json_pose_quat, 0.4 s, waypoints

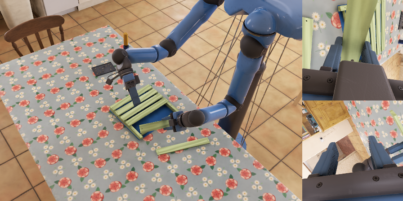R 609 224 408, -14 83 -55, -9 -56 -82, 58. L 457 225 201, 43 -55 -72, 0 -80 60, 39. Base. Camera 818 1112 1414, -20 -64 -74, -96 27 2
{"right": {"position": [0.609, 0.224, 0.408], "rotation": [0.469, -0.879, 0.007, 0.081], "gripper": 0.058}, "left": {"position": [0.457, 0.225, 0.201], "rotation": [0.311, 0.924, 0.068, 0.211], "gripper": 0.039}, "base": [0.000, 0.000, 0.000]}

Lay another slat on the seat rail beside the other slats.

{"right": {"position": [0.609, 0.224, 0.407], "rotation": [0.470, -0.879, 0.008, 0.080]}, "left": {"position": [0.461, 0.126, 0.165], "rotation": [0.154, 0.972, 0.146, 0.105], "gripper": 0.025}}
